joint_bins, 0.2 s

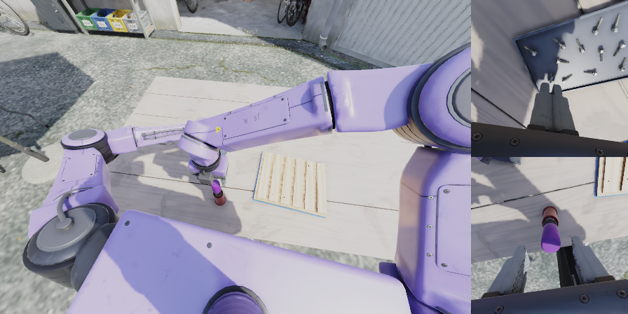R joints 132 -9 70 105 110 70 71, 285 125 1000, 0 0 -100, 7 -100 0, 60. L joints 68 52 87 100 -73 -85 -60, 454 202 796, -11 -12 -99, 73 -69 0, 4. Torso joints 768. Base. Camera 115 15 1468, 49 11 -86, 22 -97 0

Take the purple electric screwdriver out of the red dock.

120 122 120 129 123 117 137 163 126 126 126 125 126 131 122 19 128 128 128 128
